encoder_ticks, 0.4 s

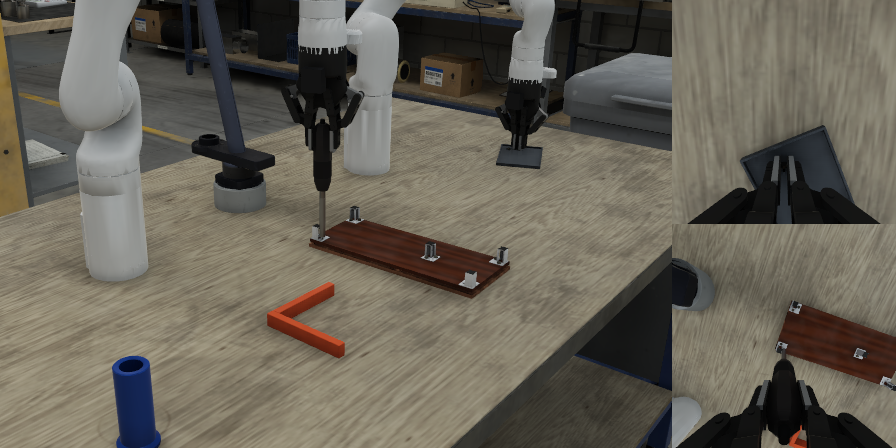R joints 27 14 -32 115 9 53 47, 254 -55 198, 0 1 -100, 93 36 0, 28. L joints -64 37 -4 119 6 24 -35, 246 665 28, 0 0 -100, 100 2 0, 6. Camera 1074 -1027 571, -58 72 -38, 77 63 1
2360,2212,1679,3356,2153,2649,2579,28,1322,2468,2005,3398,2111,2327,1648,6

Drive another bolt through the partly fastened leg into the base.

2360,2211,1679,3355,2152,2650,2580,0,1342,2469,2006,3393,2107,2332,1635,11
